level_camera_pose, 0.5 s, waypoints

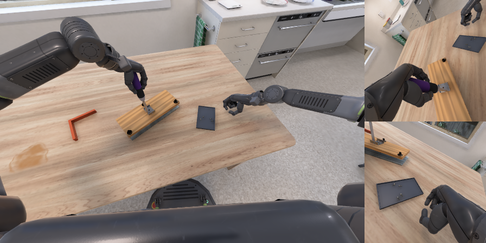R 242 521 390, -27 95 -15, -54 -2 84, 2, tips 17 35 106, 18 59 107, 6 43 74, -10 40 66, -22 39 60. L -178 350 381, -8 99 -7, -53 -10 -84, 23, tips 18 -26 124, 24 -65 125, 7 -64 124, -10 -43 57, -22 -42 51. Base. Head -3 53. Camera 556, 0 85 53, 100 0 0
R560630347473595485446498584002t500500500i500500500m500500500r500500500l500500500 L456588345492599493447490416023t500500500i500500500m500500500r500500500l500500500 B500500500 E500500

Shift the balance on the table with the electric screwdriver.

R560630347473595485446498584001r500500499 L453588348491599495448491415008t496476492i497510497m500507498r500500499
